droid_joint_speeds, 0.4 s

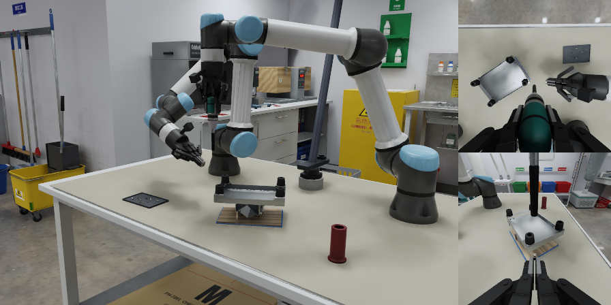R joints -22 -3 135 96 35 49, 436 -214 159, 0 88 -47, 100 0 0, 2. L joints 45 25 58 83 90 44, 437 -145 357, 0 0 -100, -1 -100 0, 35. Camera 1437 778 503, -74 -63 -22, -65 76 0

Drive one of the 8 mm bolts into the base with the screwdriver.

[0.00, 0.00, 0.00, 0.00, 0.00, 0.00, 1.00, -0.10, -0.16, 0.40, 0.46, -0.25, -0.08, 0.70]
